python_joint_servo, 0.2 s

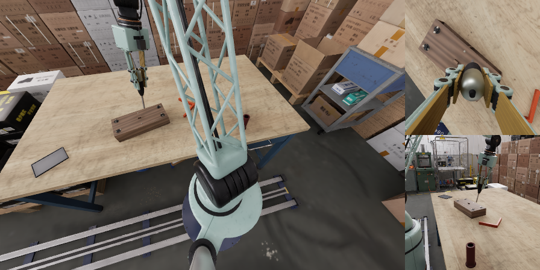R joints 28 24 110 17 54 -39, 629 -232 231, 1 26 -97, 0 -97 -26, 35. Torso joints 9. Base. Camera 17 148 668, 29 -49 -82, -86 -51 0
arm.servo_j([0.494, 0.421, 1.919, 0.298, 0.940, -0.682])
arm.gripper.move(0.035)
torso.move(0.009)
base.move(0.000, 0.000, 0.000)

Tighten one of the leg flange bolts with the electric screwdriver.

arm.servo_j([0.450, 0.369, 1.970, 0.144, 0.861, -0.550])
arm.gripper.move(0.023)
